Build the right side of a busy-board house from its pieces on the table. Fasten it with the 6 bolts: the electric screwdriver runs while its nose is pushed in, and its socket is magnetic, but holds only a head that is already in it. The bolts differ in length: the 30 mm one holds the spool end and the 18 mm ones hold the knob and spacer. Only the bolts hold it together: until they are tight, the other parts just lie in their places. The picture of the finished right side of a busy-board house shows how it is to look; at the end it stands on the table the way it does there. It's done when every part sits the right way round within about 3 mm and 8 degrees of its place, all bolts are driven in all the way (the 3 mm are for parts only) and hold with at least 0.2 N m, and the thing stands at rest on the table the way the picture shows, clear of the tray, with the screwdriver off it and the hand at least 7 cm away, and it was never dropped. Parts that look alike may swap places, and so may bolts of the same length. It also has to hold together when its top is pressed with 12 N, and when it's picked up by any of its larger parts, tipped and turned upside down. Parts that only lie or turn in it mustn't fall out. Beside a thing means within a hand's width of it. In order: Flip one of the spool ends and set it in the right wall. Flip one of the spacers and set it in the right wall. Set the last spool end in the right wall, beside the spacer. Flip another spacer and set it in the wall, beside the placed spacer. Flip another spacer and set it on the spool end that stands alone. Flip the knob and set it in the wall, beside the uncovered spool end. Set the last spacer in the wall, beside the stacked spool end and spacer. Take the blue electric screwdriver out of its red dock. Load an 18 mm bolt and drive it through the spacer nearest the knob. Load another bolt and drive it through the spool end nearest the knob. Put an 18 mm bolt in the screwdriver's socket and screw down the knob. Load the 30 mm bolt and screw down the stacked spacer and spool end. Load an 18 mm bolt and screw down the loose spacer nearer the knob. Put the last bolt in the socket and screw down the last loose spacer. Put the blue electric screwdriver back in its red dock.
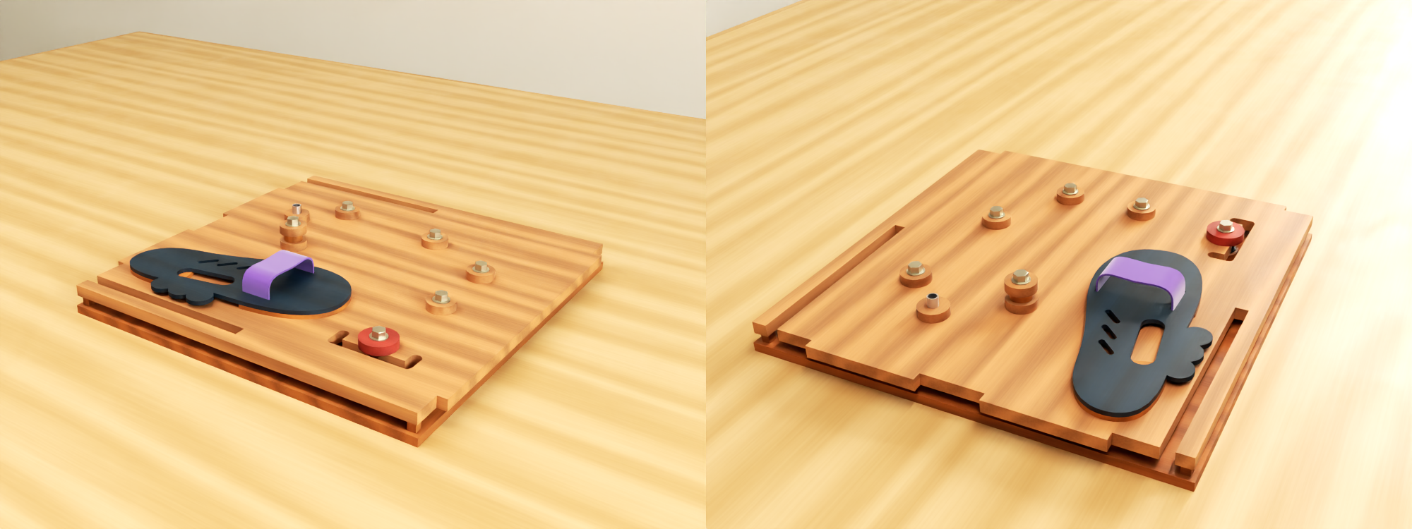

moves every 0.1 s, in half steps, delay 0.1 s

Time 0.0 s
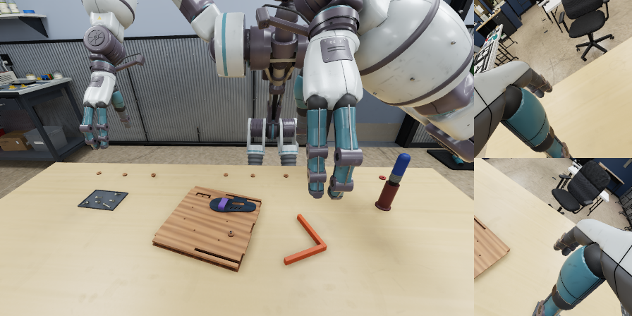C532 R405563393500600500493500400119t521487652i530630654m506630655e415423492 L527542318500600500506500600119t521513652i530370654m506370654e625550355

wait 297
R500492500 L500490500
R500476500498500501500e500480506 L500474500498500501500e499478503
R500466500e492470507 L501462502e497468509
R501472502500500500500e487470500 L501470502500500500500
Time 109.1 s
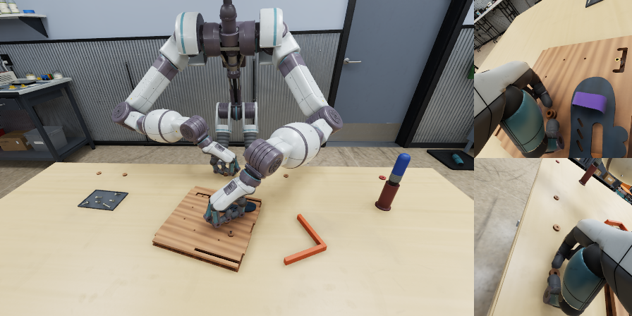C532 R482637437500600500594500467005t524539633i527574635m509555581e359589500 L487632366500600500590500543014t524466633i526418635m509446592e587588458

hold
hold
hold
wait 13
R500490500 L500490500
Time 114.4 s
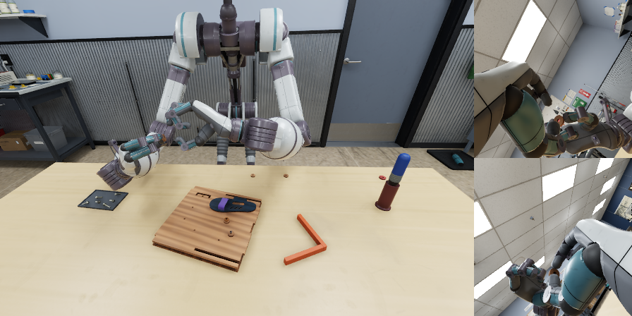C532 R446562380591467526508453412004t524540633i527573636m509555581e397613498 L451560381410534475542581460019t524469633i526415635m509446592e563606468

Ri500496498
hold
hold
hold
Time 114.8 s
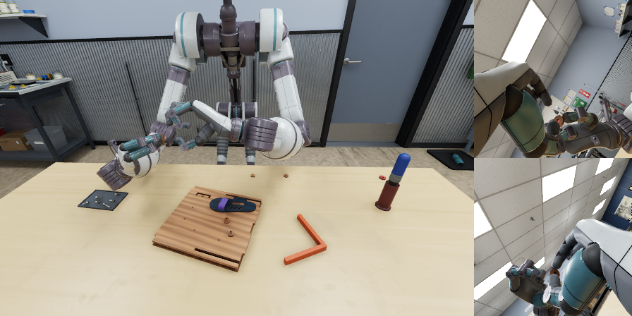C532 R446562380591467526508453412004t524540633i527573636m509555581e397613498 L451560381410534475542581460019t524469633i526415635m509446592e563606468

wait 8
Rt500503499
hold
hold
hold
hold
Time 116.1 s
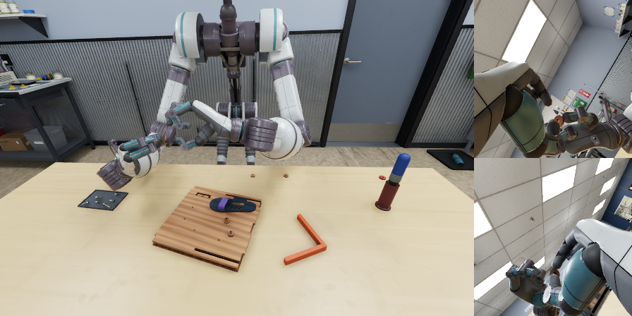C532 R446562380591467526508453412004t524539633i527573636m509555581e397613498 L451560381410534475542581460019t524469633i526415635m509446592e563606468

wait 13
L498502500500500502500t500498500i500503500
L494504498498502506500t500499500i500501500
L490506497499504508500t500497500i500503499m500500497
L488506495499506508500t500497500i500503499m500501496e484500497
L488508495499504510500m500500496e492496495
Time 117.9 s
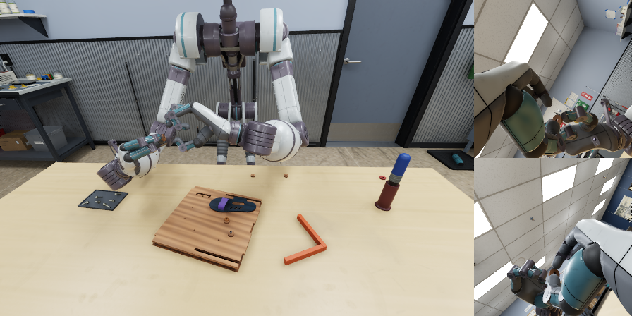C532 R446562380591467526508453412004t524539633i527573636m509555581e397613498 L449560381408530476538583459016t524467633i526417634m509446591e559607468

L488508495499504510500t500498500i500502500m500500496
L488508495501504508500t500500501i500498501m500500504e491496493
L486504495500504506500e497492490
L488504495500502504500t500501500e501492490
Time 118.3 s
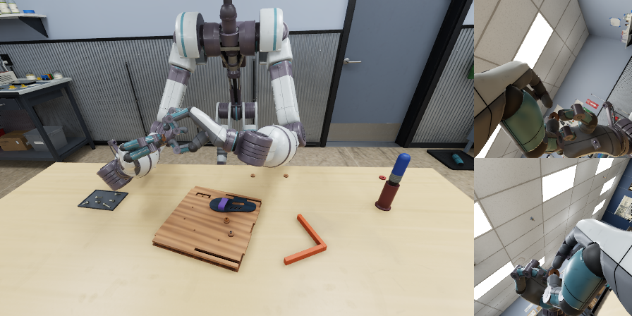C532 R446562380591467526508453412004t524539633i527573636m509555581e397613498 L446562380405524479531585457013t524465633i526418635m509446590e558606467

L490504499e507494491
L494504500
hold
L500500500
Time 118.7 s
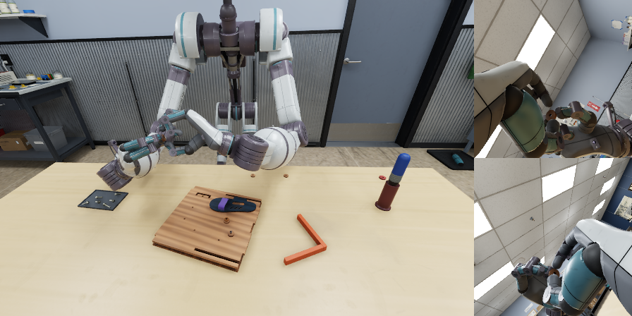C532 R446562380591467526508453412004t524539633i527573636m509555581e397613498 L444562380405522480529586457014t524466633i526417635m509446592e558605466

Lt500498500i500503500
Li500502499m500500499
Lt500496499i500503499m500500496
Li500502499
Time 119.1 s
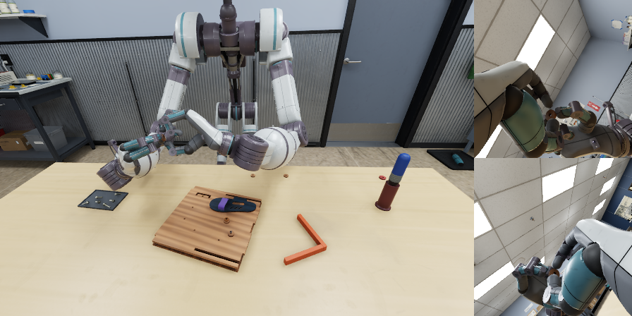C532 R446562380591467526508453412004t524539633i527573636m509555581e397613498 L444562380405522480529586457011t524464633i526420634m509446591e558605466

Lm500500496
Li500501500m500500496
Lt500499500i500501500m500500496
Lt500499500i500501500m500500496
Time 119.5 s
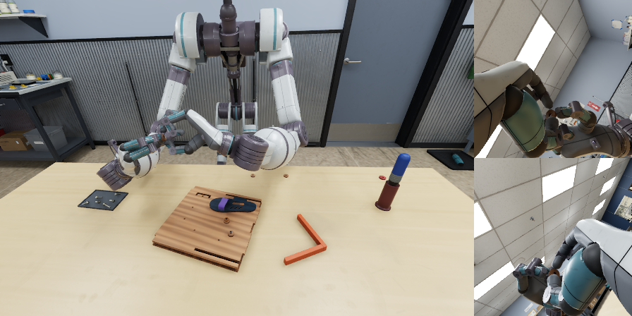C532 R446562380591467526508453412004t524539633i527573636m509555581e397613498 L444562380405522480529586457008t524461632i526421634m509446585e558605466

Lt500498500i500502500m500500496
Lm500499497
Lt500498500i500502500
Lm500499499
Lt500498500i500502500
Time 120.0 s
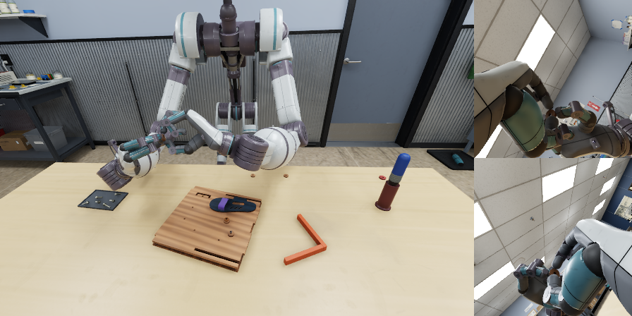C532 R446562380591467526508453412004t524539633i527573636m509555581e397613498 L445562380405522480529586457005t524460633i527424634m509445581e558605466

Lt500498499
Lt500497499
Li500502500
hold
hold
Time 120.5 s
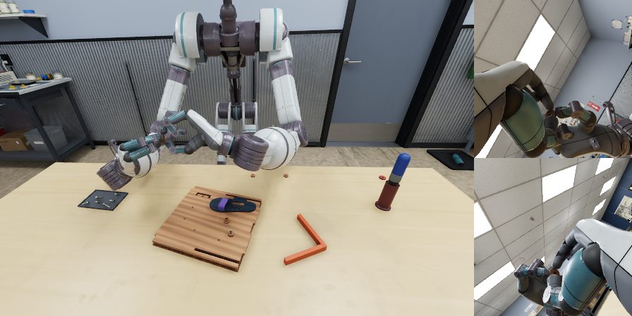C532 R446562380591467526508453412004t524539633i527573636m509555581e397613498 L445562380405522480529586457005t524459633i527425635m509445581e558605466

Lt500497499
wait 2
Rt500503499i501497499
Rt500501500i500499500
Rt500499500i500501500
hold
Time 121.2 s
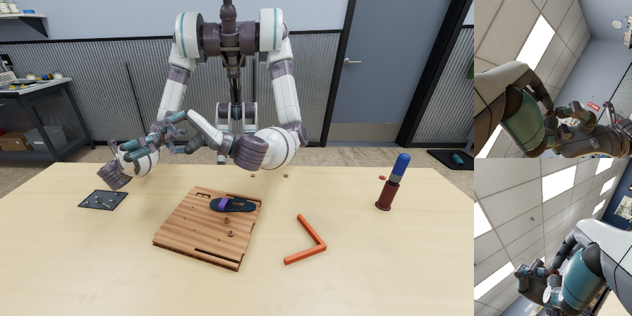C532 R446562380591467526508453412005t524539633i527573636m509555581e397613498 L445562380405522480529586457005t524459633i527425635m509445581e558605466

Rt500498500i500501500 Li500503499
Rt500498500i500502500
Rt500497500i499504500
Rt500494500i499508500m500499504 Lt501496499
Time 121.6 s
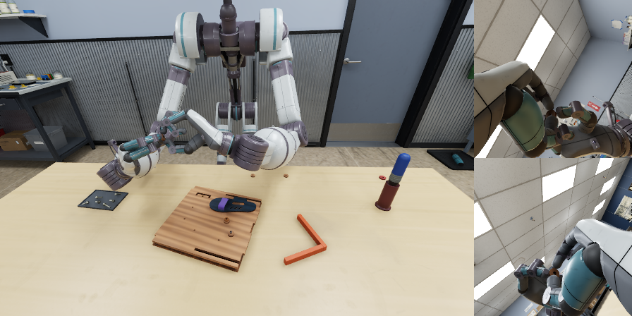C532 R446562380591467526508453412008t524537633i527575636m509555581e397613498 L444562380405522480529586457005t524459633i527425635m509445581e558605466

Ri499508499m500499507
Rt500497500m500499509
Ri500502500m500500507 Lt500497499
hold
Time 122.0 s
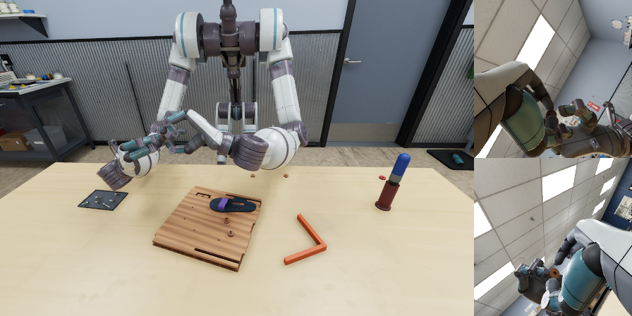C532 R446562380591467526508453412016t524532633i526584635m509554589e397613498 L444562380405522480529586457004t524459633i526425635m509445581e558605466

Rt500501500m500500502 Li501503498
hold
Rm500500501
hold
